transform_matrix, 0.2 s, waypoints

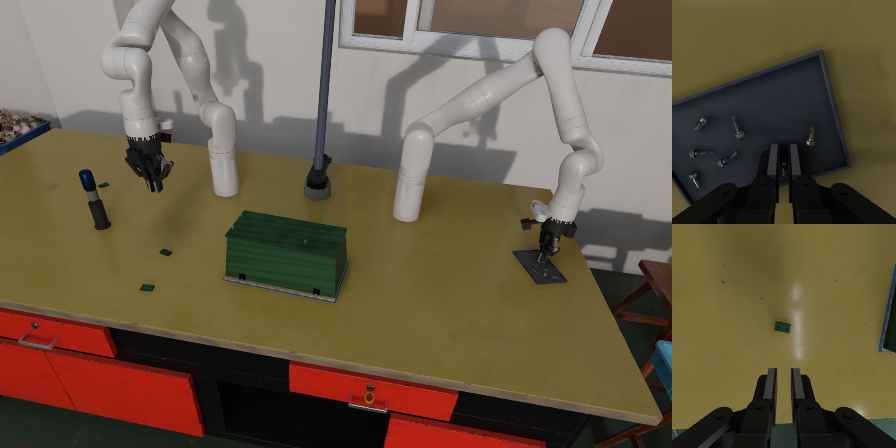R 430 -360 231, 0 0 -100, 7 100 0, 11. L 220 753 28, 0 0 -100, -100 0 0, 6. Camera 1310 262 809, -81 -11 -58, -17 98 5
right matrix: -0.998 0.070 0.004 0.430 0.070 0.998 -0.001 -0.360 -0.004 -0.001 -1.000 0.231; gripper: 0.011
left matrix: -0.001 -1.000 0.005 0.220 -1.000 0.001 -0.004 0.753 0.004 -0.005 -1.000 0.028; gripper: 0.006

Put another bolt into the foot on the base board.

right matrix: -0.998 0.071 0.002 0.430 0.071 0.998 0.002 -0.360 -0.002 0.003 -1.000 0.231
left matrix: -0.010 -1.000 0.006 0.221 -1.000 0.010 -0.004 0.748 0.004 -0.006 -1.000 0.043; gripper: 0.000
